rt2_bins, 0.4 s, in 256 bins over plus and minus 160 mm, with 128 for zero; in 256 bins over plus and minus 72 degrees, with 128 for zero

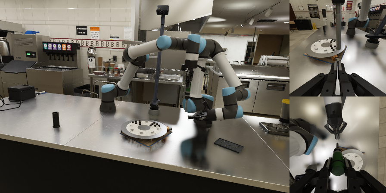R 344 264 351, 0 -1 -100, 98 -21 0, 30. L 349 308 134, -9 -96 -28, -100 10 0, 2. Camera 1476 230 532, -95 -21 -25, -23 97 5

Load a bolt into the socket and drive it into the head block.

0 128 128 128 128 128 128 255 127 111 128 128 128 128 255
